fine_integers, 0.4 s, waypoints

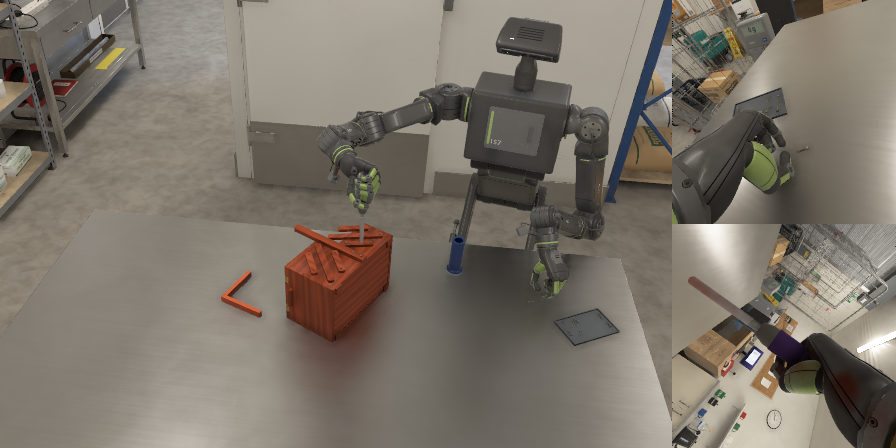R 743 -288 1170, 98 16 -14, -17 98 -12, 0, tips 36 63 103, 20 36 70, 6 35 69, -9 32 64, -21 38 54. L 455 176 780, 22 -18 -96, -64 -77 0, 0, tips 18 -36 107, 19 -58 107, 6 -44 74, -10 -40 66, -21 -39 59. Base. Camera 1996 96 2090, -76 -27 -60, -34 94 1
74265,-28776,117029,-2351,16957,308,0,3550,6337,10267,1980,3620,6961,592,3498,6914,-872,3175,6422,-2123,3830,5382,45489,17597,78031,28321,-10304,4122,46,1764,-3550,10660,1867,-5824,10733,637,-4369,7409,-973,-4016,6597,-2142,-3895,5926,0,0,0

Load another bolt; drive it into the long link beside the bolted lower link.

74246,-28777,117064,-2364,17005,304,0,3440,6517,10234,2166,4420,5759,593,4397,5911,-939,4278,5134,-2084,3843,5352,45974,17163,77592,28289,-10700,4180,20,1767,-3557,10660,1878,-5818,10722,632,-4390,7359,-977,-4012,6513,-2125,-3892,5933,2,3,2
